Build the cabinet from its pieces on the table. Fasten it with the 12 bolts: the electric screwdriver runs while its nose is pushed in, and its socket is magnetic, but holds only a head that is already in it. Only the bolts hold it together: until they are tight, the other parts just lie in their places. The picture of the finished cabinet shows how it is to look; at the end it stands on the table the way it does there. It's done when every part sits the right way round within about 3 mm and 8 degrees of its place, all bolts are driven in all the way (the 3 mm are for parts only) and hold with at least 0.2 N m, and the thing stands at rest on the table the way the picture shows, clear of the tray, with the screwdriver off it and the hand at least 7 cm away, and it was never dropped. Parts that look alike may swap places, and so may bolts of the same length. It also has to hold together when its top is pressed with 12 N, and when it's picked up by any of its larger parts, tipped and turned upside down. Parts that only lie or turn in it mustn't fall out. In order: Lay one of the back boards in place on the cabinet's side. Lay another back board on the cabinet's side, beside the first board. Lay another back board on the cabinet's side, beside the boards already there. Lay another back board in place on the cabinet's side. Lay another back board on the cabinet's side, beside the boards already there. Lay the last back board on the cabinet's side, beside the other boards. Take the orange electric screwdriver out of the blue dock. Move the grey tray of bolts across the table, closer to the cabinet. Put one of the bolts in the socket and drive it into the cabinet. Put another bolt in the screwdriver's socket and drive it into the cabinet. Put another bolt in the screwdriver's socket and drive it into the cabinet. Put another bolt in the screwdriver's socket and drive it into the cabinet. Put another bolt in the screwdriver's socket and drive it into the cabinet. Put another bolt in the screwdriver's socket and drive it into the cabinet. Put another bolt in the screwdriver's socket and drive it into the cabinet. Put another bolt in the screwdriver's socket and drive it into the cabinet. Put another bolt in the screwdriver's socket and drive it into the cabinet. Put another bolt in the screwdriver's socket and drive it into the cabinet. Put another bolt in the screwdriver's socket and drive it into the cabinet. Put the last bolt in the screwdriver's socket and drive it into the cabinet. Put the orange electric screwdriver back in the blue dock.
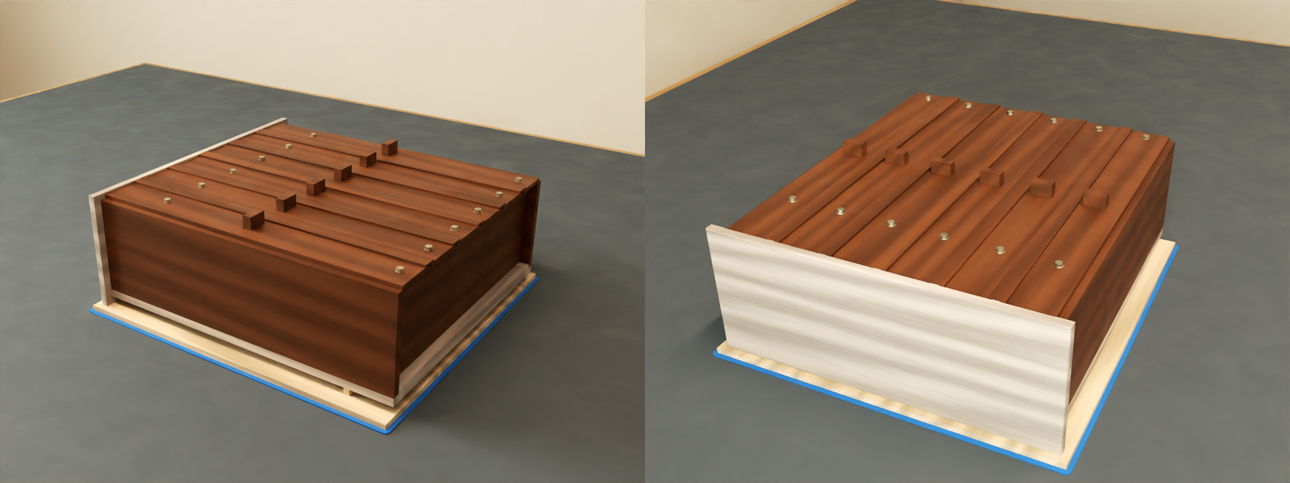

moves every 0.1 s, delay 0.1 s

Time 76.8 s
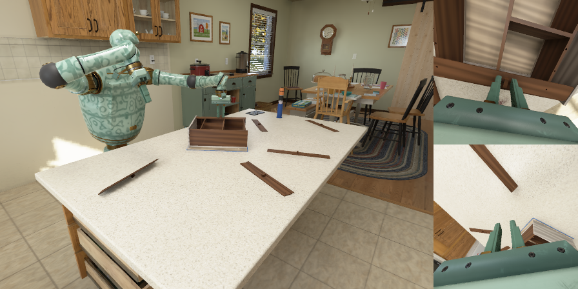C521 R425551511533593485445531577028e348521484 L506591612500600500400500507021e461545668

R498512492491470507524 L496475503499502499500
R497513492490465508500 L491469507499505497500
R497513492490463509505 L486466512498508494500
R497513491490462509500 L480466517498512492500
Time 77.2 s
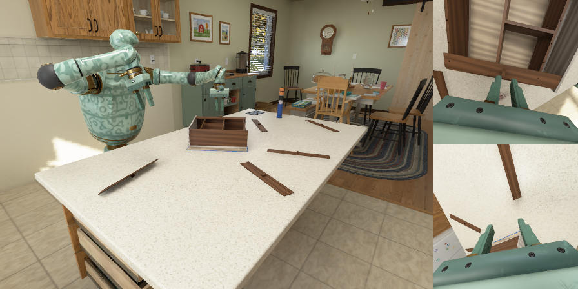C521 R425557507528595488412531536057e346522484 L503578615505600498401506514021e461539675

R497514490490461508500 L475467520498514491500
R497515490491461508500 L472467520498515490500
R497514491492461508500 L471467521498515489500
R497514491492461507500 L470467522499515489500
